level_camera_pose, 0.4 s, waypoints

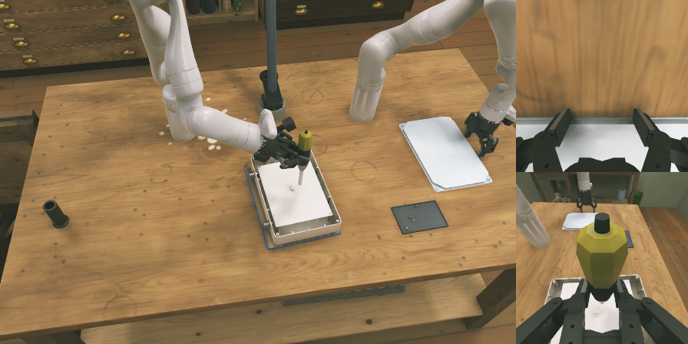R 111 896 758, 81 56 14, 18 -1 -98, 32. L 747 1115 987, 1 100 -1, 20 -1 -98, 85. Camera 1131, 0 79 61, 100 0 0
R528724440581556514518499402032 L687779497501600499520499402085

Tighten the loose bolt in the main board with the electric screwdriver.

R508725455577556530537500407000 L672779494500600499519499402085
